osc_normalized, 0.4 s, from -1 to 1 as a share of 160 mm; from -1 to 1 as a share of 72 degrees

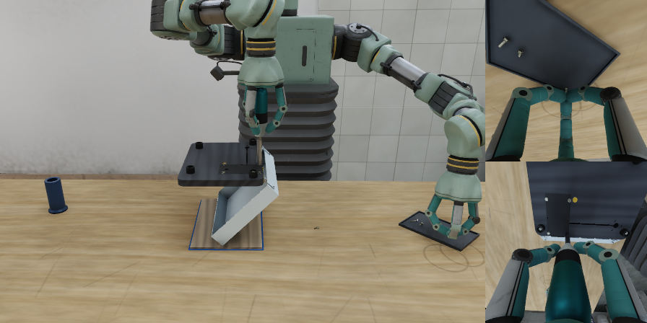R 569 -87 260, 2 0 -100, -90 44 -2, 22, tips 0 -18 146, 19 11 147, -15 7 146. L 619 335 20, 17 -6 -98, -18 98 -9, 0, tips 0 8 131, 7 -4 131, -6 -4 131. Base. Camera 1416 -90 515, -93 -4 -37, -4 100 -1

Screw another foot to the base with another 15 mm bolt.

[0.000, 0.000, 0.000, 0.000, 0.000, 0.000, 0.89, 0.000, 0.000, 0.000, 0.000, 0.000, 0.000, 0.000, 0.000, 0.000, 0.000, 0.000, 0.000, 0.000, 0.000, 0.000, 1.00, 0.000, 0.000, 0.000, 0.000, 0.000, 0.000, 0.000, 0.000, 0.000, 0.000, 0.000, 0.000]
